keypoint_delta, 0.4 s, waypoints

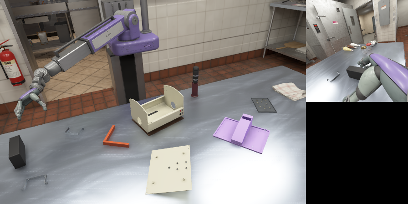R -621 545 827, 46 58 -67, -79 -7 -61, 93, tips 15 -10 122, 21 103 119, 4 105 123, -13 105 119, -28 102 98. Base. Camera 711, -3 53 84, 100 6 0

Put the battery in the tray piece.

R399586467498474465479490494t500500500r500500500
